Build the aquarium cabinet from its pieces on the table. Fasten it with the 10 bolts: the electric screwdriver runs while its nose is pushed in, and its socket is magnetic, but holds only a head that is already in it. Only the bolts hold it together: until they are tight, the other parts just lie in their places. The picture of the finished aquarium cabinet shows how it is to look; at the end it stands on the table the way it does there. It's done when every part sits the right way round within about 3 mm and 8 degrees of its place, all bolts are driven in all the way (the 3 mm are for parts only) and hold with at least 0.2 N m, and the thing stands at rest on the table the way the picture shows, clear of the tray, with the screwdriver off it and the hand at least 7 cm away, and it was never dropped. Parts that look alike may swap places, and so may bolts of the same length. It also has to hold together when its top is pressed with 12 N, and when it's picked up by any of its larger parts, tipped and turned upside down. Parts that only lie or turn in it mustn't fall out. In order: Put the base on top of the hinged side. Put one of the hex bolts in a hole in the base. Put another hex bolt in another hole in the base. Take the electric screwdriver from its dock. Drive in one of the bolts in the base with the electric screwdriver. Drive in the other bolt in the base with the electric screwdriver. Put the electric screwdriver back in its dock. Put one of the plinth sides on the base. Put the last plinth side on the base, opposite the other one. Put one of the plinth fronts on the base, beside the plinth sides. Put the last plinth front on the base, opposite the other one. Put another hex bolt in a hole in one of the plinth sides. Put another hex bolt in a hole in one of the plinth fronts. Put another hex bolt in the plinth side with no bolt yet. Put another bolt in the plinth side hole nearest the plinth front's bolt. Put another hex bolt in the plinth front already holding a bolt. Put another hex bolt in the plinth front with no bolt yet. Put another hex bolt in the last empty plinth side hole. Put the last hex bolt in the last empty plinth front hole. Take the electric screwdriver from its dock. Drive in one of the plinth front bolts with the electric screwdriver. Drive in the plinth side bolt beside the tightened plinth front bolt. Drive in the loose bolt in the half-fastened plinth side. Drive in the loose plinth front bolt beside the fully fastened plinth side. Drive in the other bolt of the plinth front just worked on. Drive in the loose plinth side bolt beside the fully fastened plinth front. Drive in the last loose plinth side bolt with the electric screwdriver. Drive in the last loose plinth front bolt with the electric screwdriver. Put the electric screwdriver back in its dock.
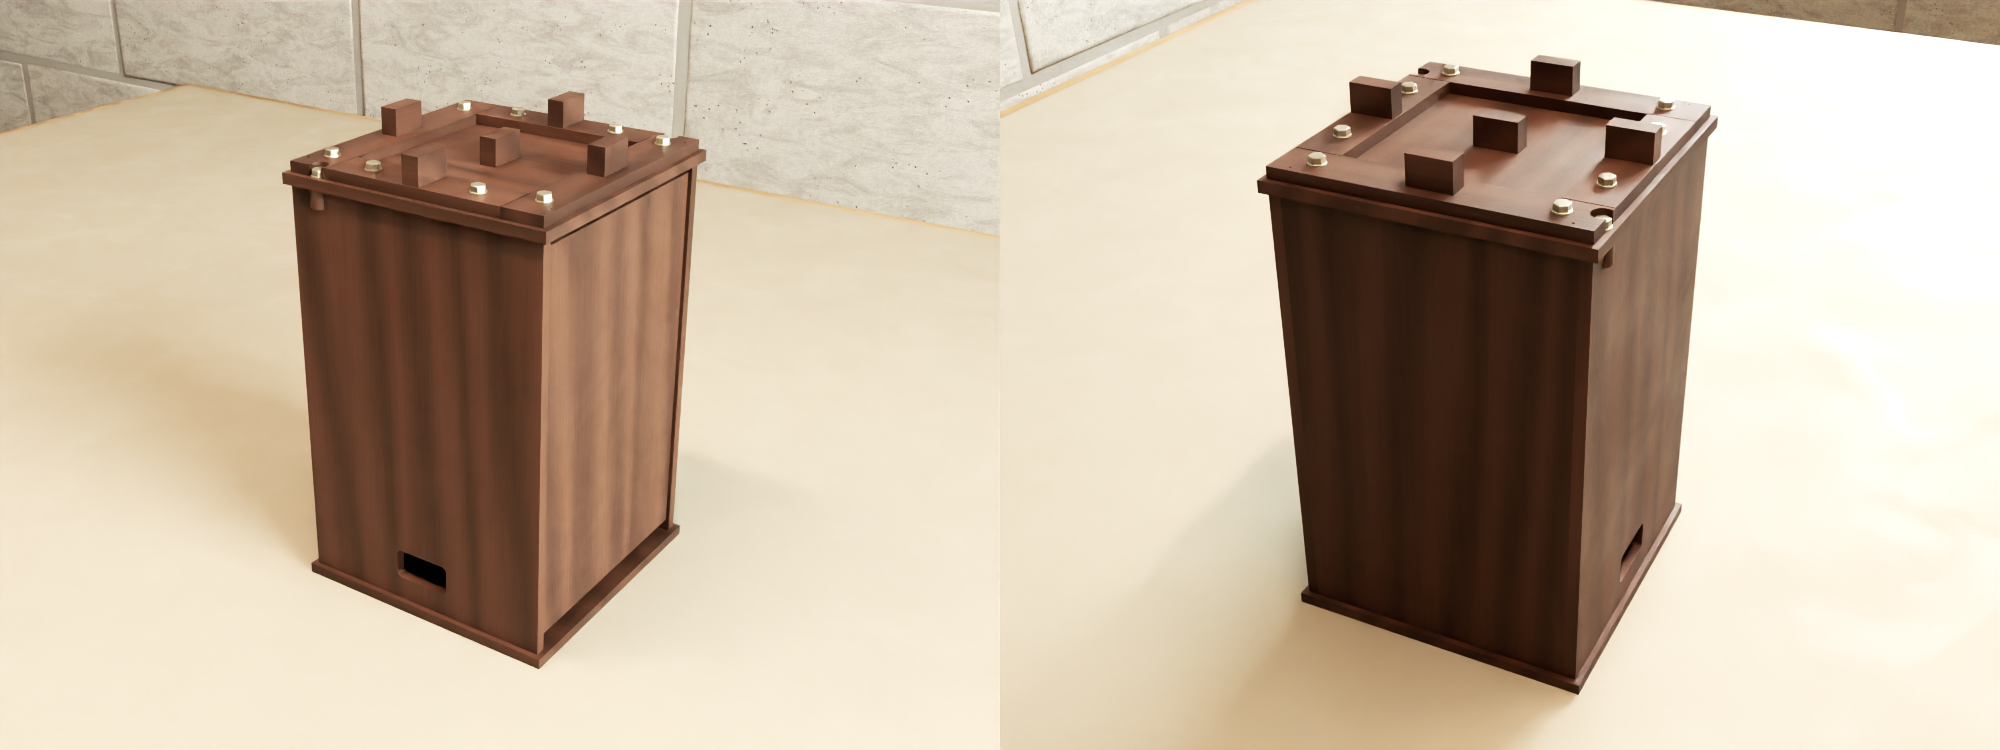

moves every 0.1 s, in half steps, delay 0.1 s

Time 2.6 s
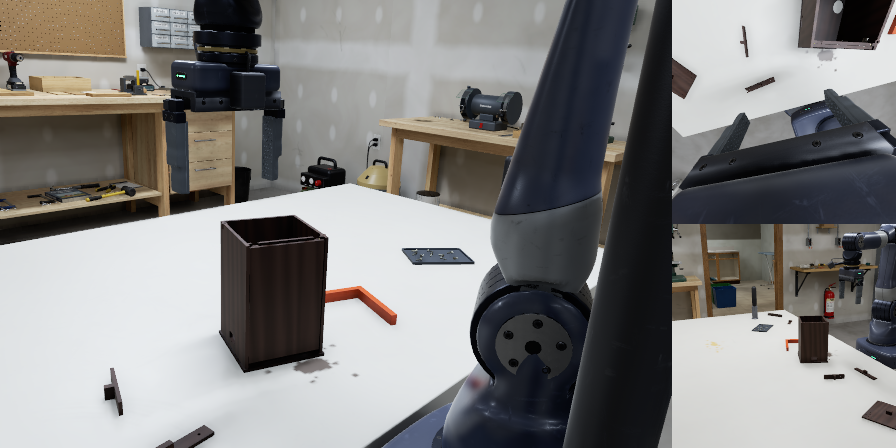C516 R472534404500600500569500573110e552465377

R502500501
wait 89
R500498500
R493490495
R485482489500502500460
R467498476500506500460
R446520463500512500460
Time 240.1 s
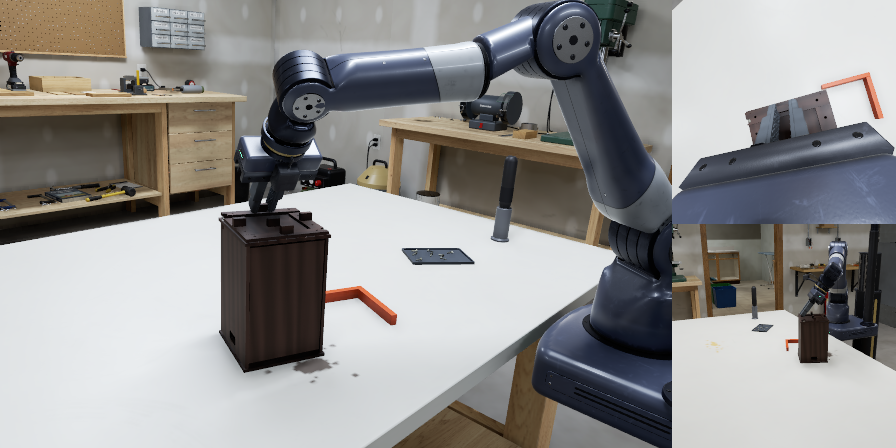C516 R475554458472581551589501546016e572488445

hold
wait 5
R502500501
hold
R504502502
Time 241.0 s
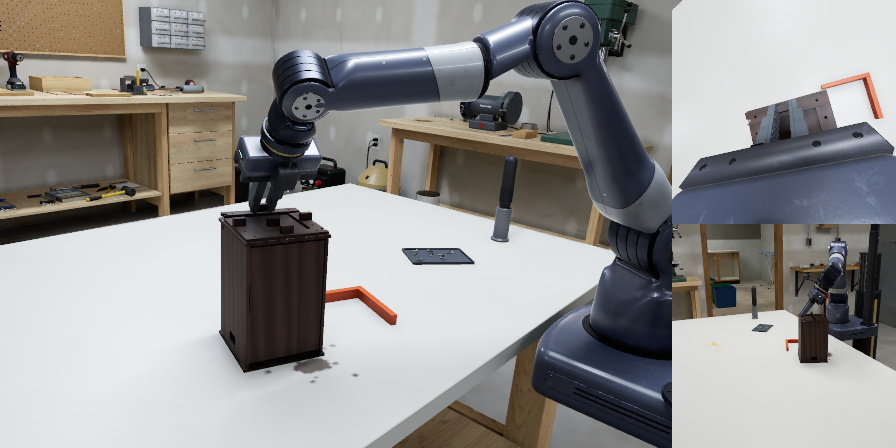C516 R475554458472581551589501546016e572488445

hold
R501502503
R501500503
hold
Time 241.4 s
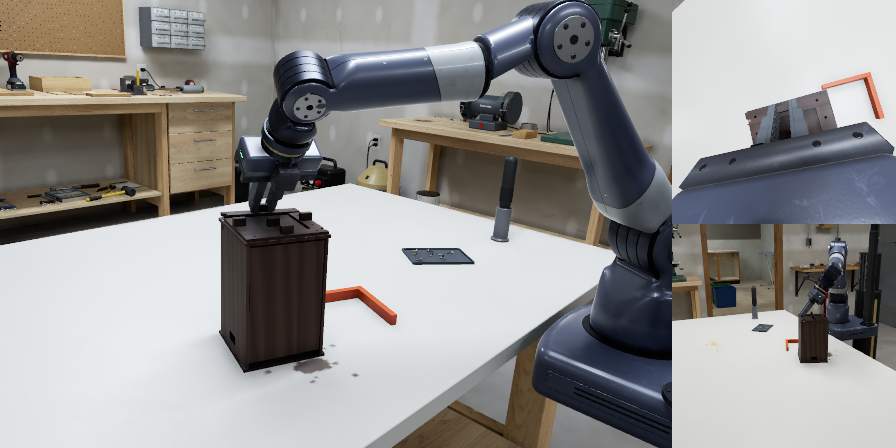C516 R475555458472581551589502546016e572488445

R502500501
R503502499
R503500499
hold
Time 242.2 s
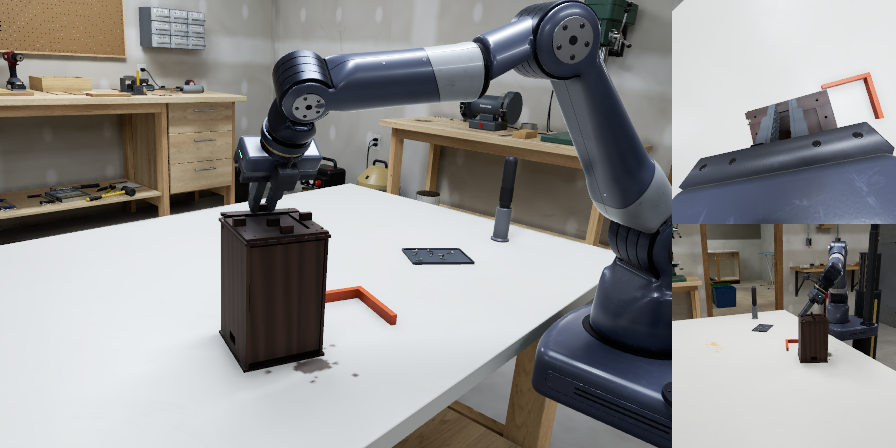C516 R475554458472581551589501546016e572488445

hold
hold
hold
R504500502
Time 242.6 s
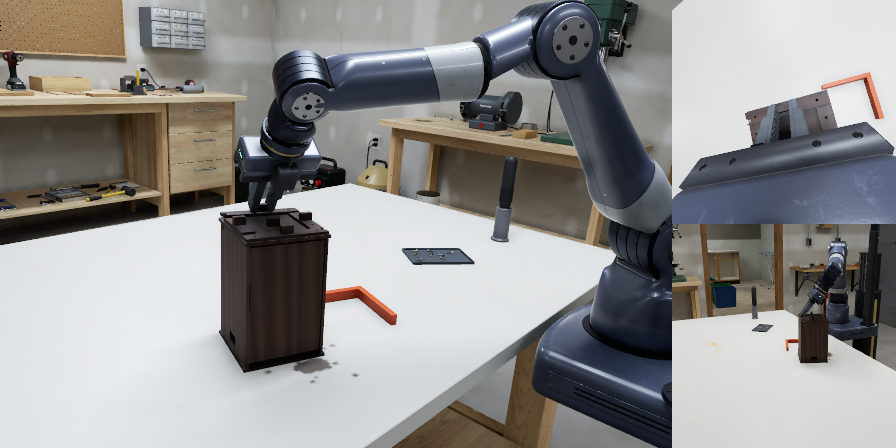C516 R474554458472581551589501546016e572488445

hold
R504500500
hold
R504500502
R503500503
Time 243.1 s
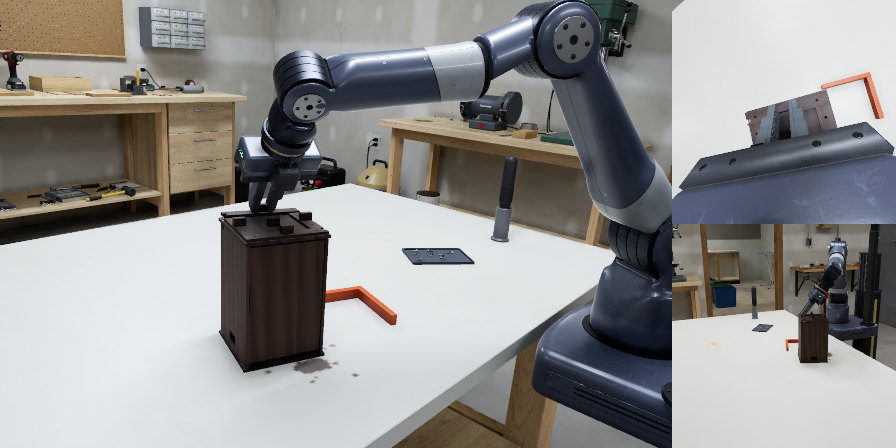C516 R475555458472581551589502546016e572488445

hold
R500500504
R499500502
R500500500
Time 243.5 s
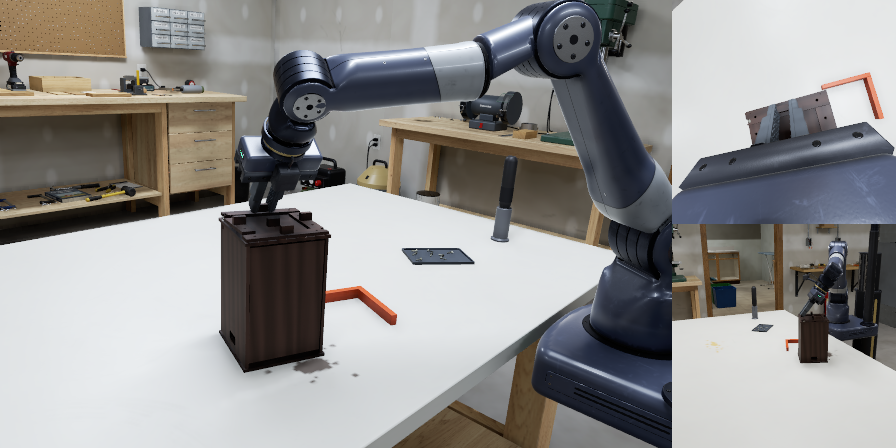C516 R475555458472581551589502546016e572488445

R501500498
R503500497
hold
R504498500
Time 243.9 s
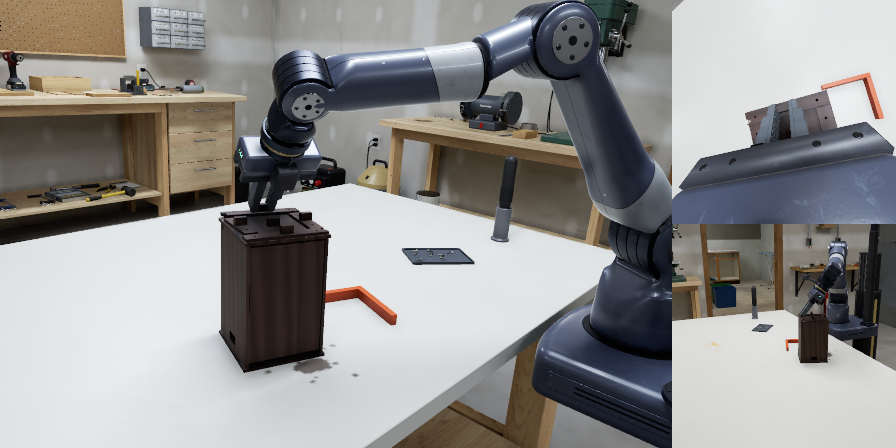C516 R475554458472581551589501546016e572488445

R505498502
R503500503
R500500504
R498500504
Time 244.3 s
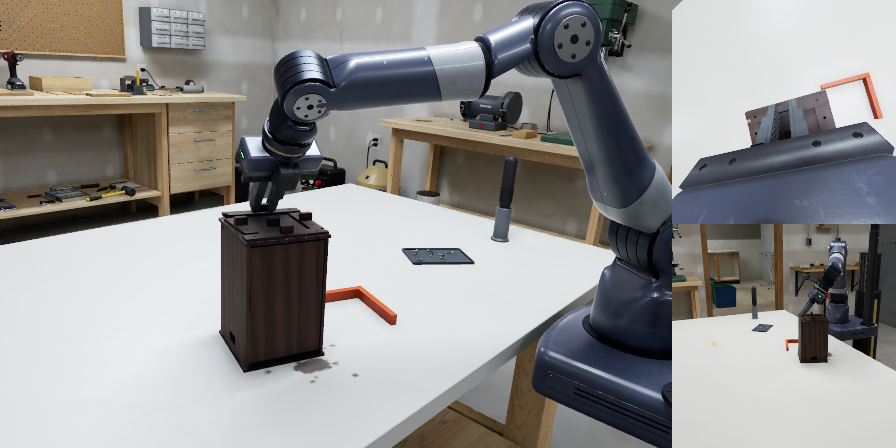C516 R475554458472581551589501546016e572488445

R497498501
R500500500
R503500499
hold
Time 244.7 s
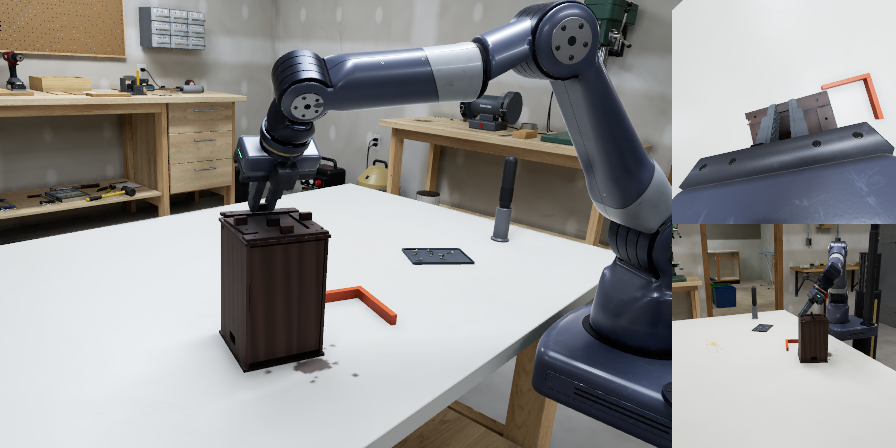C516 R474554458472581551589501546016e572488445

hold
hold
hold
hold
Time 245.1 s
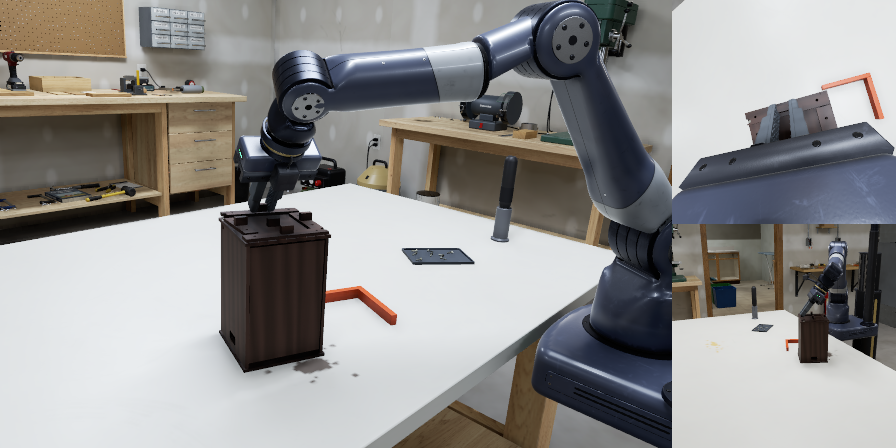C516 R474554458472581551589502546016e572488445

hold
hold
hold
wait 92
R504496502
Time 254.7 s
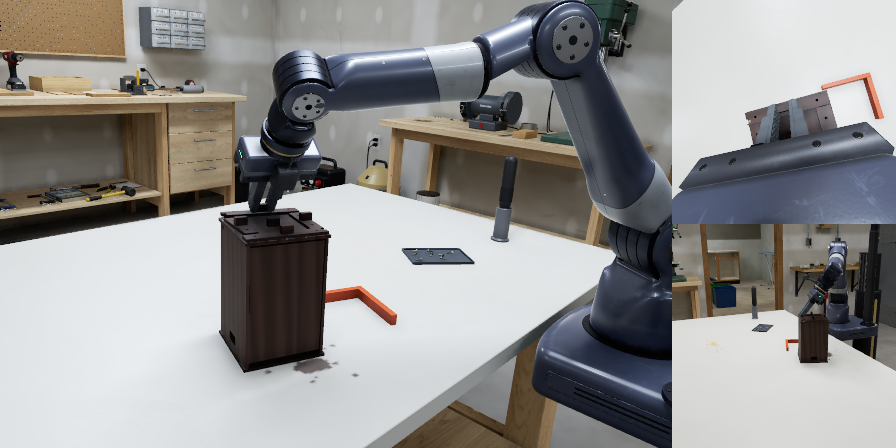C516 R475555458472581551589501546016e572488445

R503490503501500498500
R500486504
R501490503
hold
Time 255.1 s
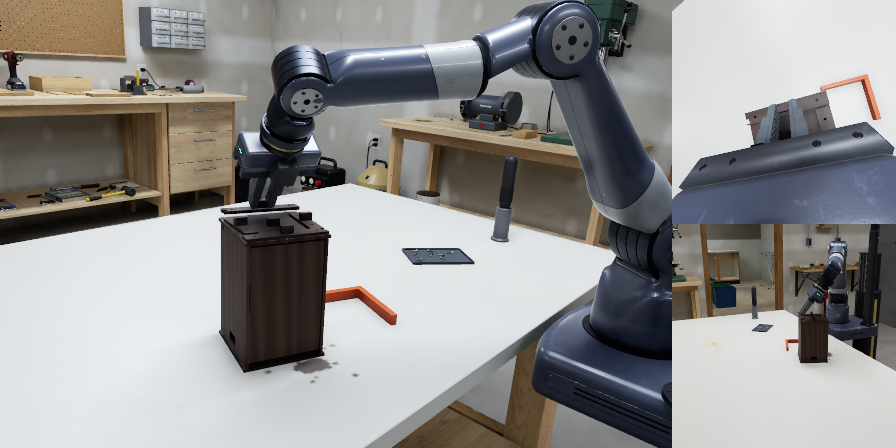C516 R474553458473581551589501546016e572488445

hold
hold
hold
R502498501
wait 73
R502496501
R502488501
R507480505
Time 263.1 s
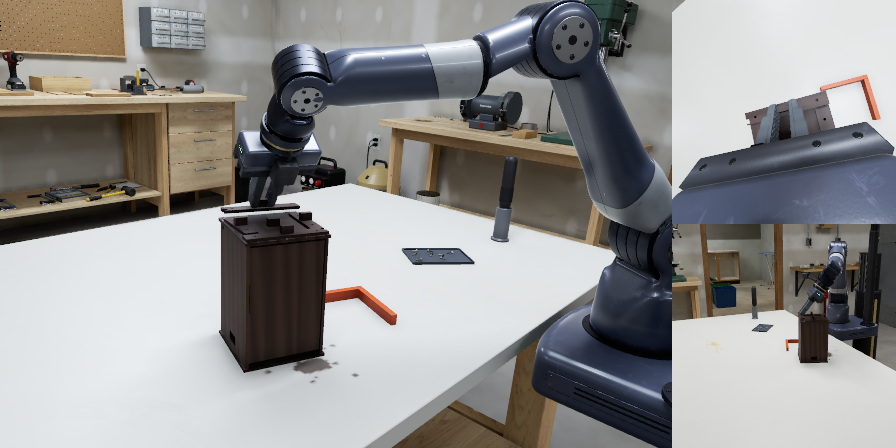C516 R475553458473581551589500546016e572488445

R524472515
R545470527500502500500
R566474538500504500500
R578484546499504497500
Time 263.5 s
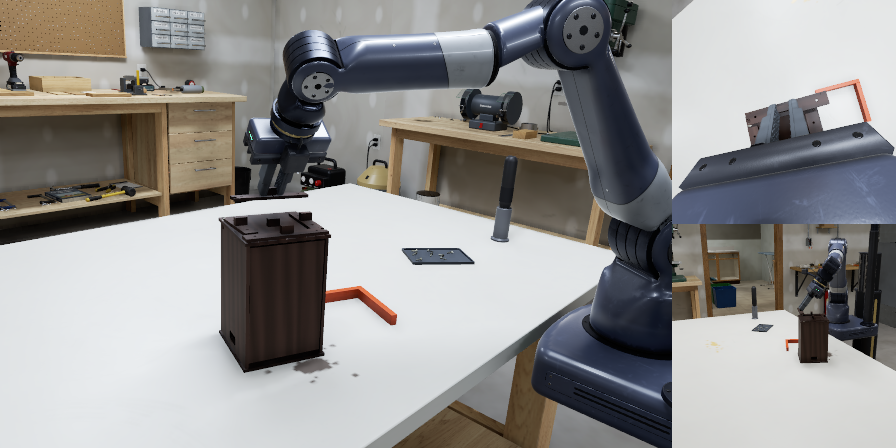C516 R479548461473581552589501546016e577484447

R587492552498506499500
R587502552500506500500
R584510548501506498500
R583520545501506498500
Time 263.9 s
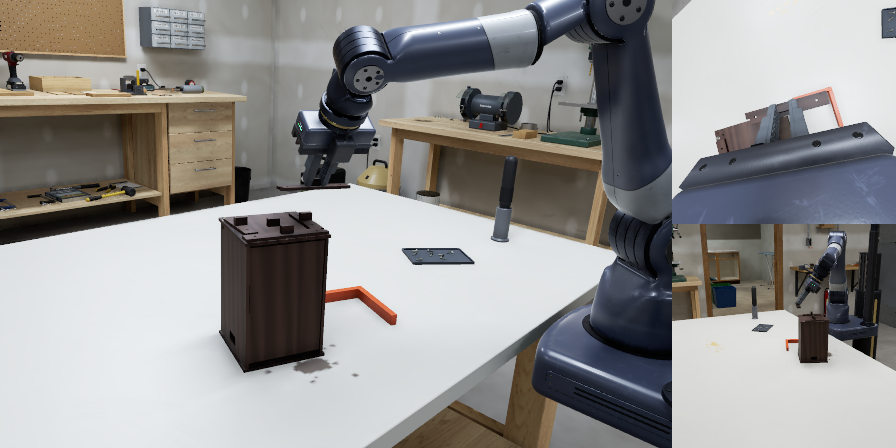C516 R497546472475581552590501543016e592474452

R581532545500508500500
R579542544500508500500
R575550542500506500500
R573560539500506500500
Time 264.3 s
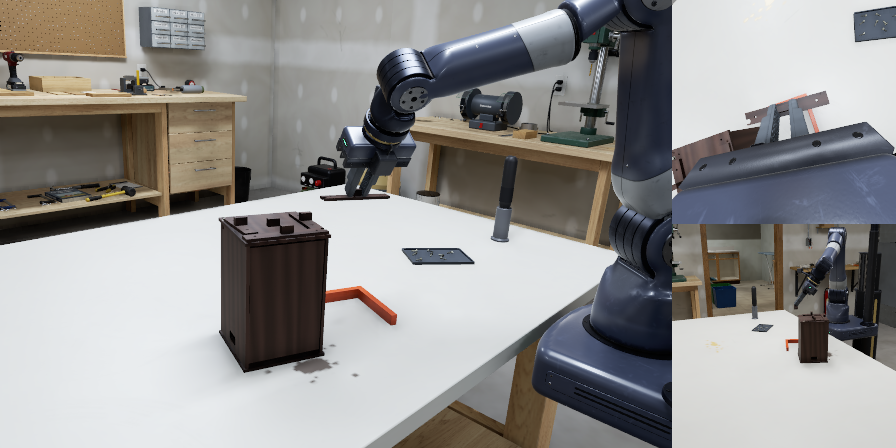C516 R514553481478581554592500538016e604470455

R569568537500508500500
R561572536500508500500
R558574537500506500500
R556576536498506499500
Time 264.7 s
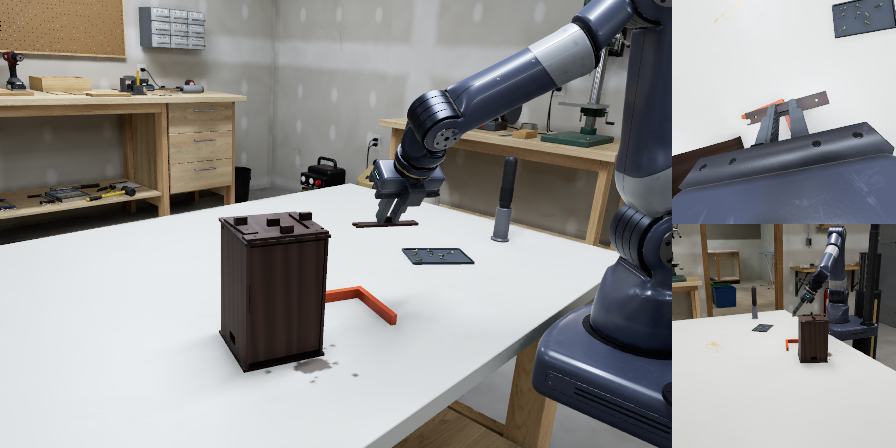C516 R528567489480581555594500533016e607468457

R553578534498506499500
R553578532500506500500
R554574531
R551566527500504500500
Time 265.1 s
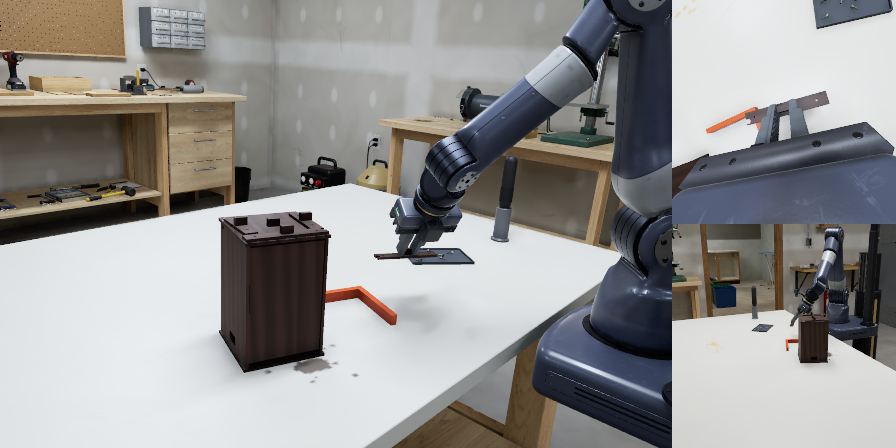C516 R540585497483582555596500529016e602470460

R546560525
R533550519500502500500
R520538513500502500500
R510524507
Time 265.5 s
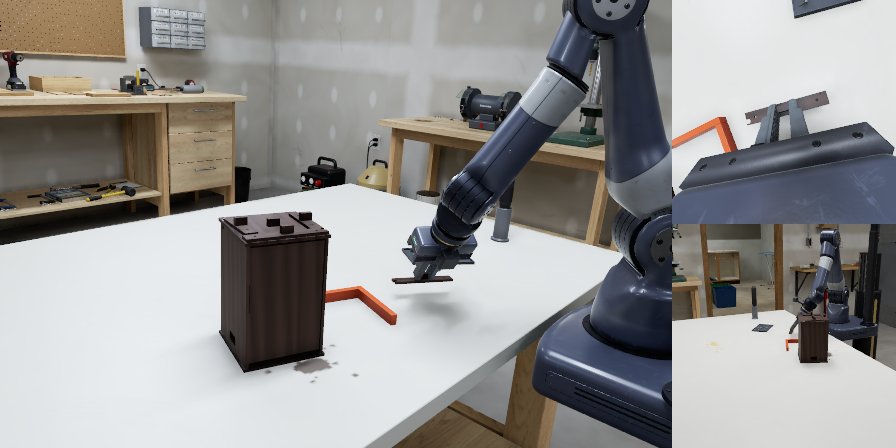C516 R549598502484582556596500527016e594473463

R505512502
hold
hold
hold
hold
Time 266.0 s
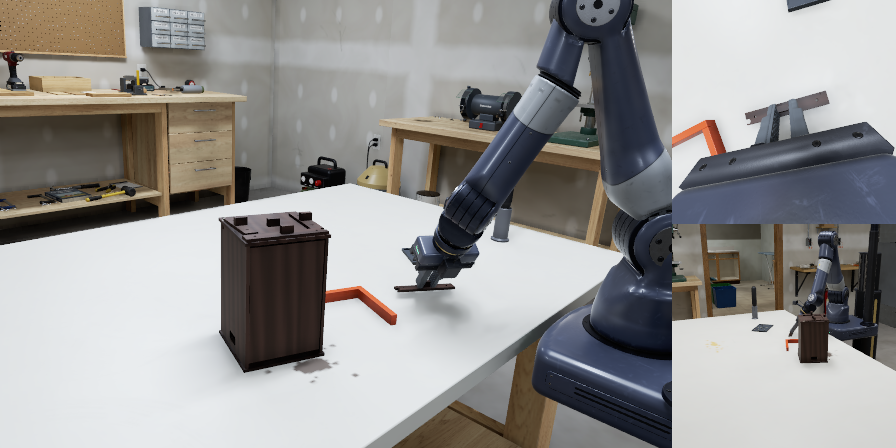C516 R550601503484582556596500527016e591475464

hold
R500502500
R500506500
R500508500
R500508500502500501500
R500508500
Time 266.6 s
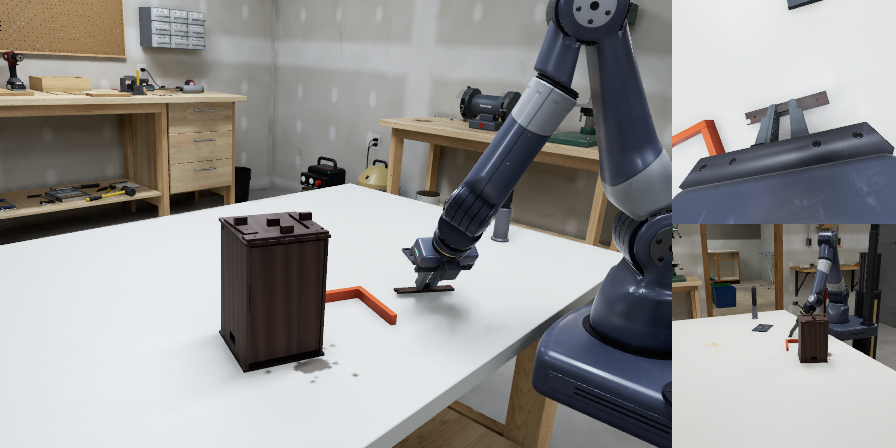C516 R550602503484582556596500527016e589476465

R500506500
R500504500
R502504501
R502504501
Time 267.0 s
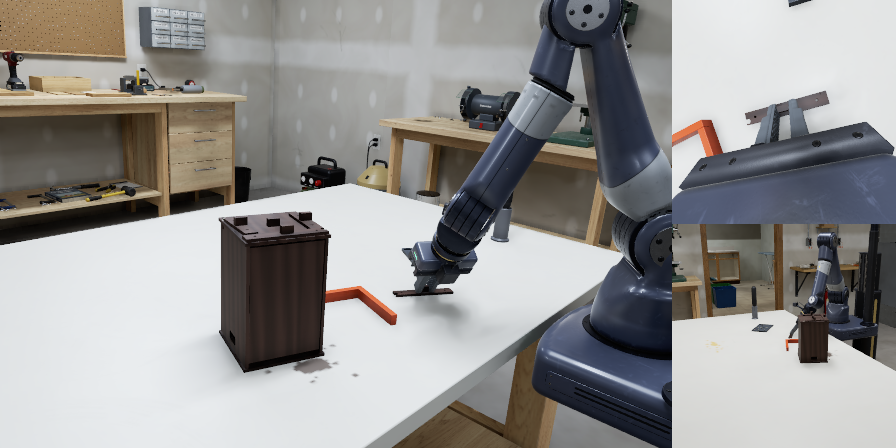C516 R550604503484581556596500527016e587477465

R502504501
R502498501
hold
hold
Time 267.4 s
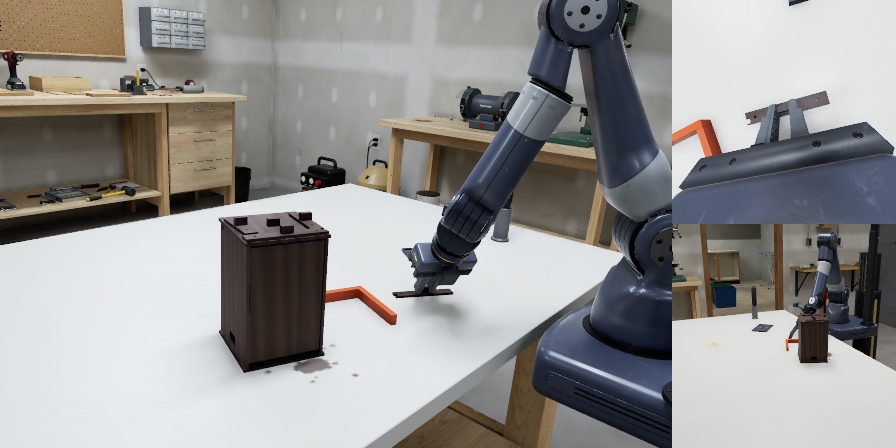C516 R550604503484581557596500527016e587477465

hold
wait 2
R500500500500500500515
R500500500500500500509
hold
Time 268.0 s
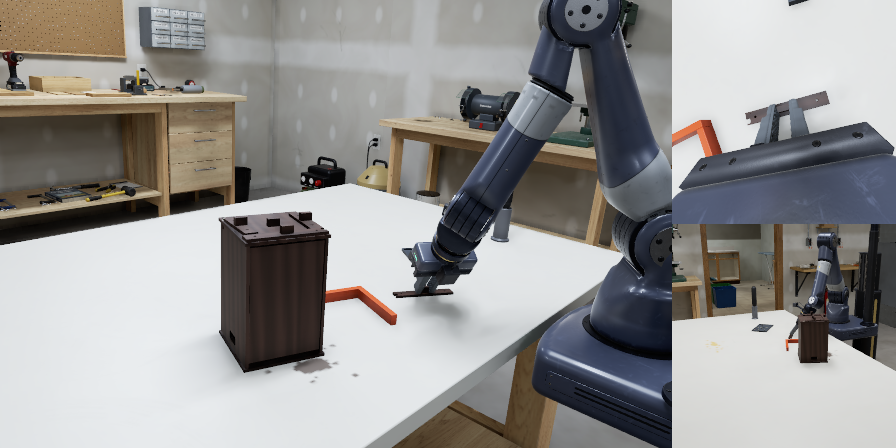C516 R549604503484581556596500527022e587477465

hold
hold
R502498501
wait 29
R502496501
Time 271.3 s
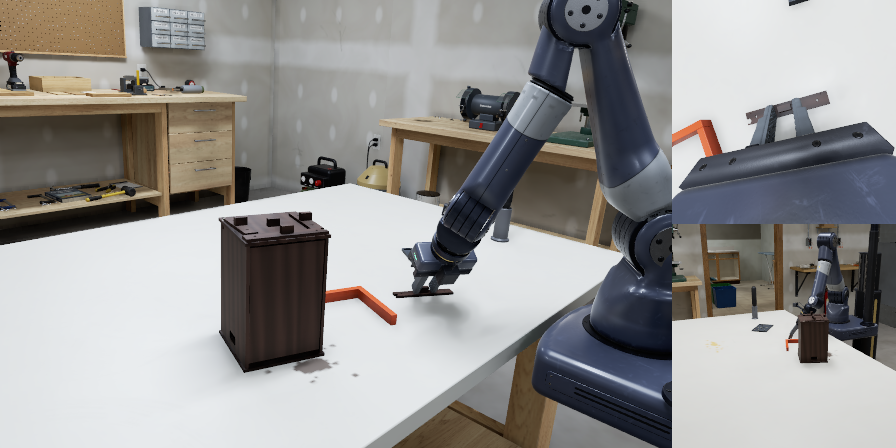C516 R549604503484581556596500527025e587477465

R502490501
R502480501
R500470500
R500466500
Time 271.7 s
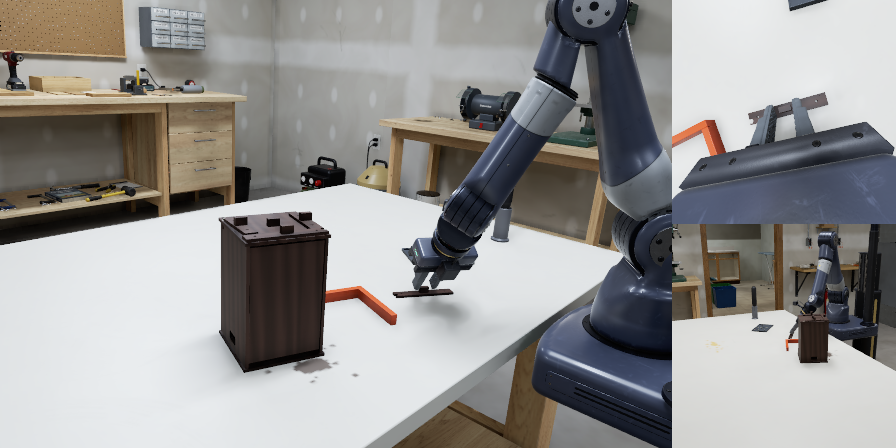C516 R550601503484581556596500527025e589476464

R503470499
R503476499
R502482501
R502488501
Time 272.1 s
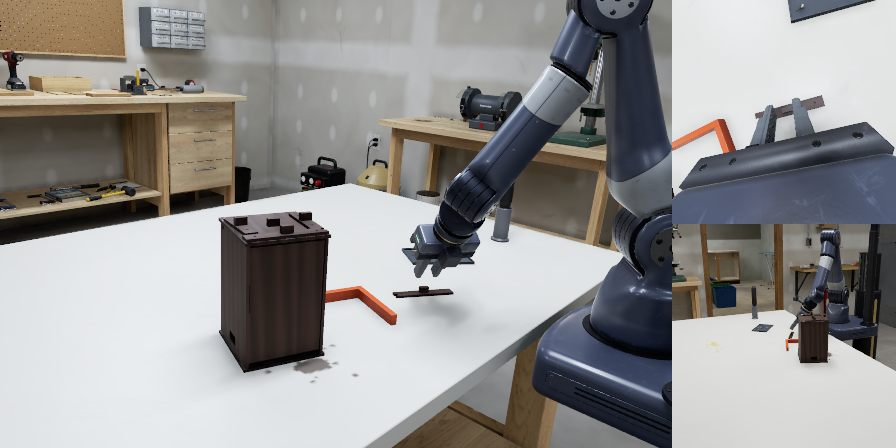C516 R550595503484581556596500527025e596472463

R502492501
hold
hold
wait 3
B500507500
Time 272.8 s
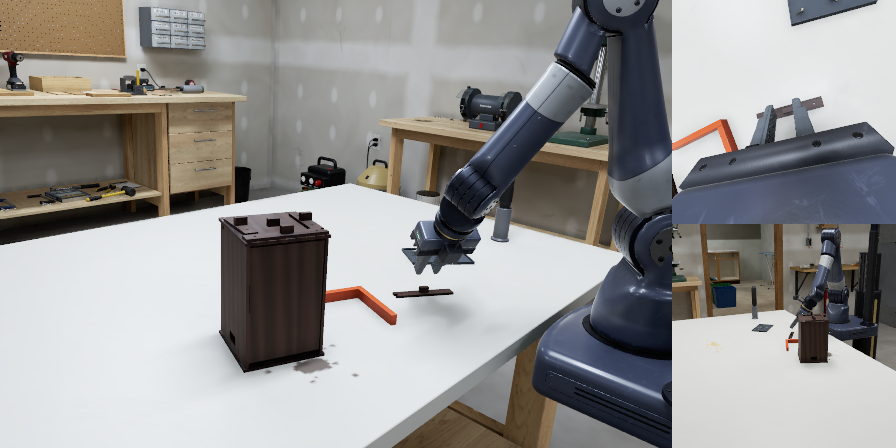C516 R550594503484581556596500527025e598472463

B500522500
B500537500
B500544500
B499542500
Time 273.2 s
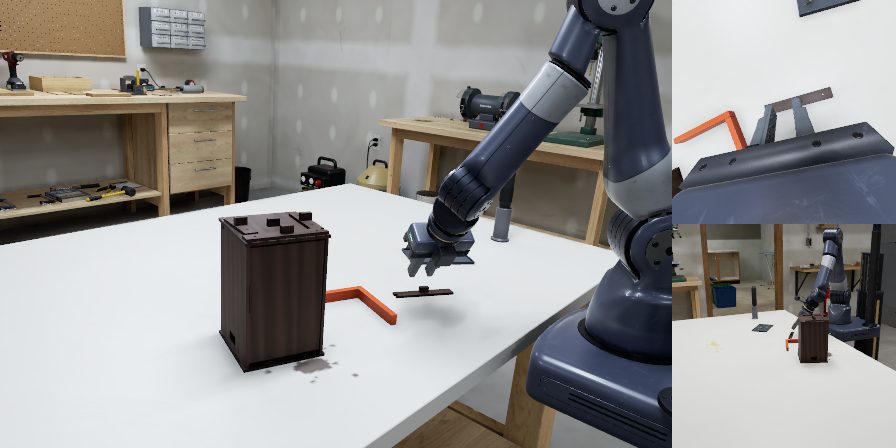C516 R544594497484581556596500527025e592472457

B499531500
B500515500
hold
hold
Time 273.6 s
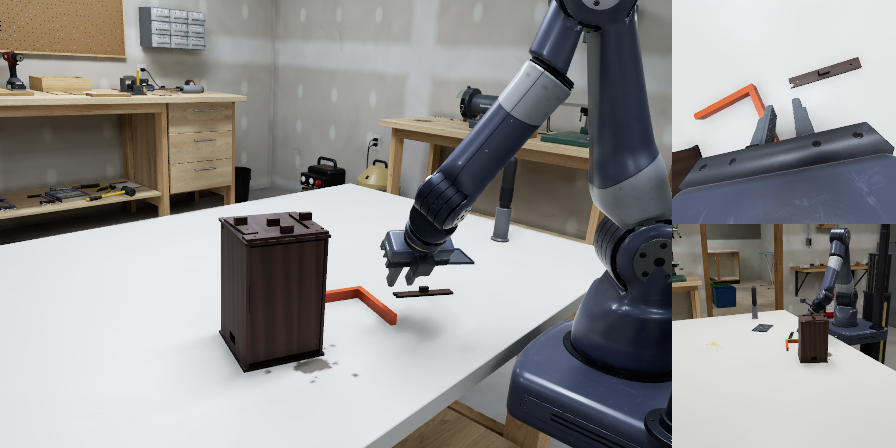C516 R535594486485581557596500527025e583472447

hold
hold
hold
hold
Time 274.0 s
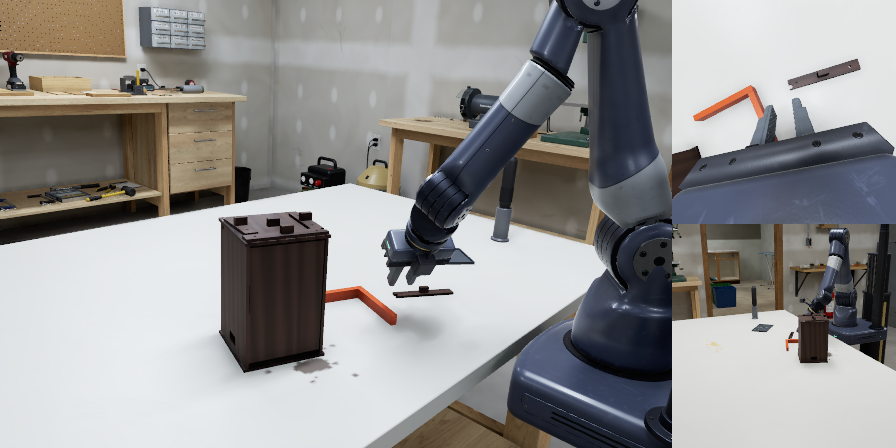C516 R535594487484581556596500527025e584472447

R502500501
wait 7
R500498500500500500496
R495490496
R490478493498504499500
R480460487496510500500
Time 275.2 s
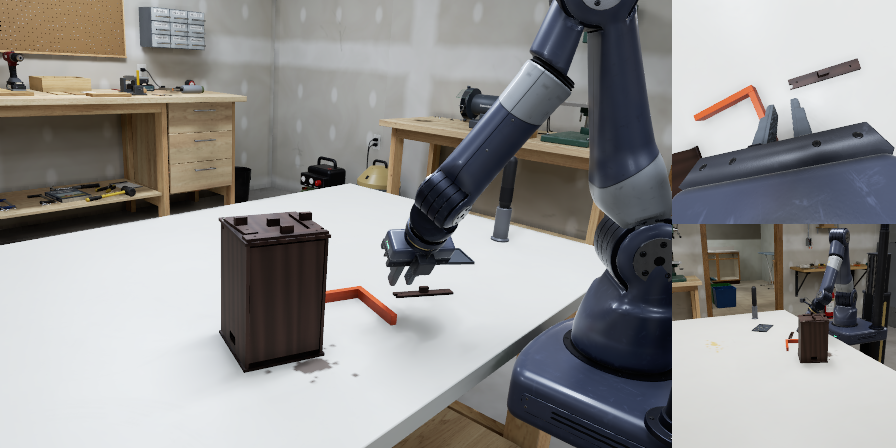C516 R535593486484581556596500527021e584471447

R468446479492518499500
R459434473490526498500
R457428470486530498500
R456426467483534499500
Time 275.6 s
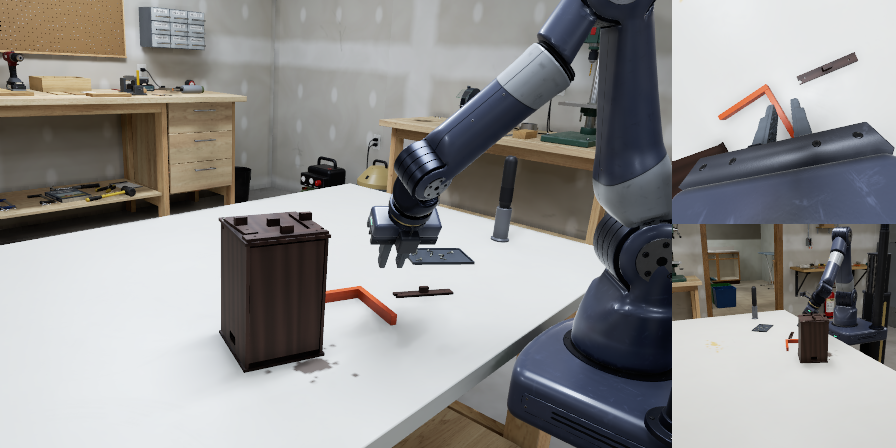C516 R528582482492584554599500514021e589470444

R454426466482538501500
R454430466482538501500
R454430466481540503500
R453432468481542504500
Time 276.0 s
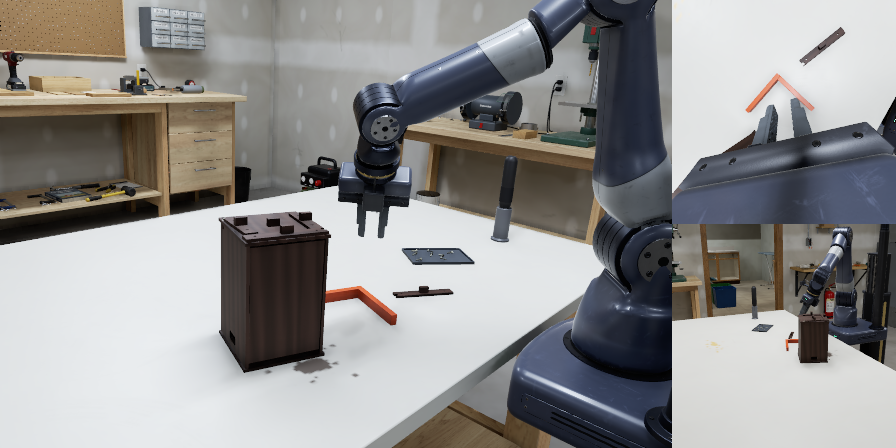C516 R518566475505590542599500487021e588470444

R452438470482542505500
R447444466482542507500
R444450460483542508500
R437456455484542511500
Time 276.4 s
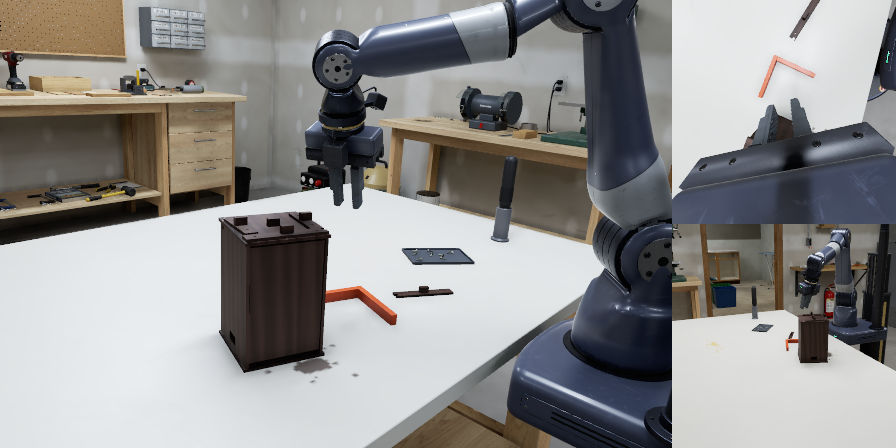C516 R507553467512596526590500457021e581473444

R432466452484542511500
R428480450485542513500
R428496450487540514500
R427506448487538514500
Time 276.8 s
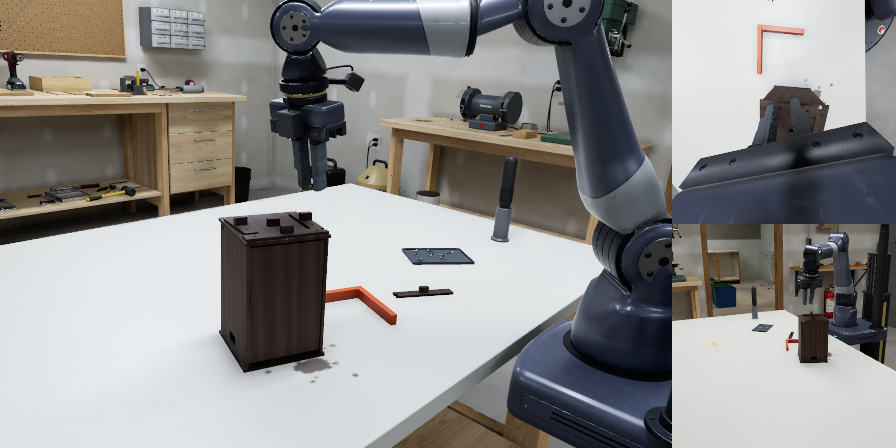C516 R492545457511599511572500431021e570478444

R430514447490534513500
R438516453492528512500
R446516459493522510500
R458512471495514507500
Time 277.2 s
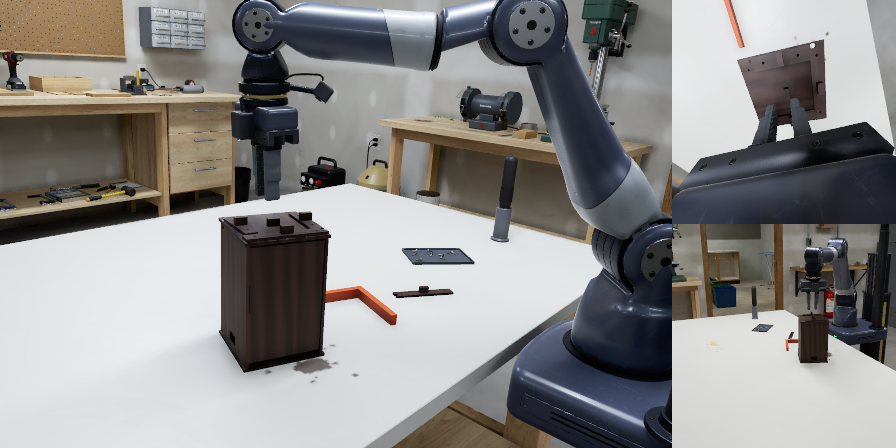C516 R477548445504600502552500415021e559485442

R470510480498508504500
R483506488
hold
hold
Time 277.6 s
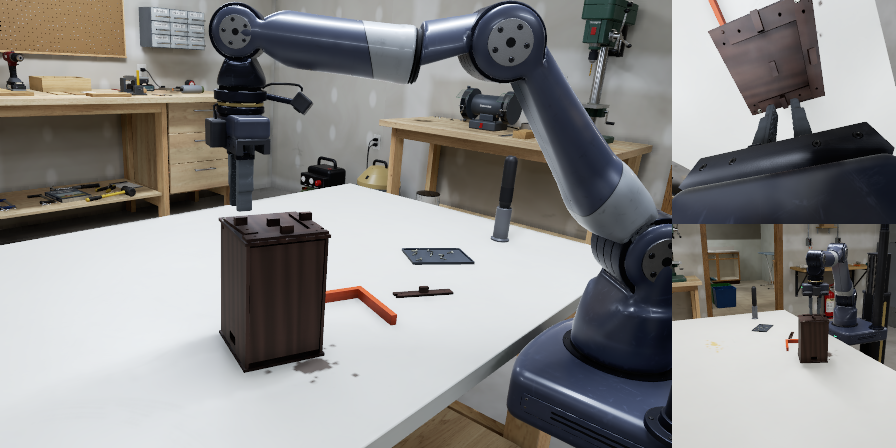C516 R469550440501600500546500411021e554490441

hold
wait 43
R504502502499498502500
R504508502497496501500
R504514502498492499500
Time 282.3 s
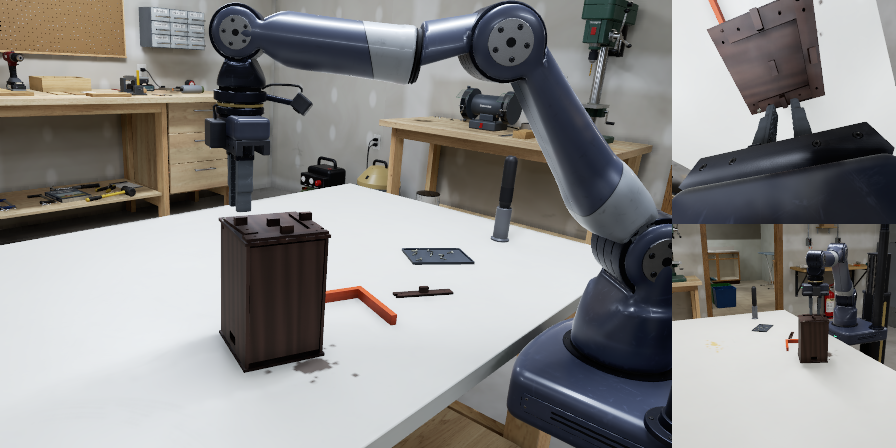C516 R470551440500600500546500411021e554490441

R504518500496490498500
R504518500496492498500
R504516502
R502510501500500500478
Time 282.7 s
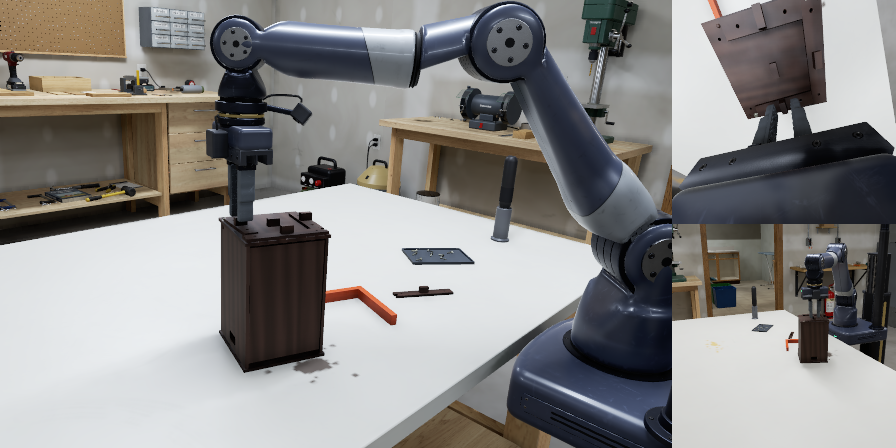C516 R470555440501600498552497414021e554490441

hold
hold
hold
hold
